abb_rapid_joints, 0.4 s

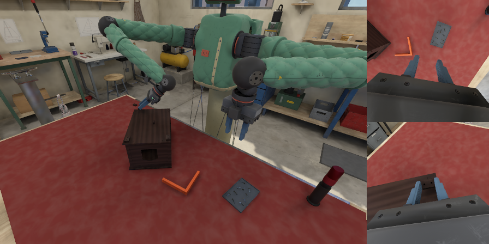R joints 102 27 -122 127 -125 105 147, 654 -125 974, 53 -54 -65, -71 -70 0, 32. L joints 95 72 -92 114 92 -92 -144, 678 448 1083, 0 0 -100, 10 100 0, 44. Torso joints 710. Base. Camera 1141 603 1434, -63 -53 -56, -65 76 1
T_ROB_R: MoveAbsJ [102.3,26.8,-121.6,126.5,-124.8,104.6,147.2], vmax, fine, tool0;
T_ROB_R: g_MoveTo 32.5;
T_ROB_L: MoveAbsJ [95.4,72.3,-92.0,113.8,92.4,-92.2,-143.9], vmax, fine, tool0;
T_ROB_L: g_MoveTo 43.6;
Set_torso [709.6];
Set_base [0.0,0.0,0.0];

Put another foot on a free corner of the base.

T_ROB_R: MoveAbsJ [102.6,27.9,-123.6,125.0,-126.5,102.2,146.0], vmax, fine, tool0;
T_ROB_R: g_MoveTo 0.0;
T_ROB_L: MoveAbsJ [95.7,72.4,-91.8,113.8,92.7,-92.5,-144.0], vmax, fine, tool0;
Set_torso [704.8];
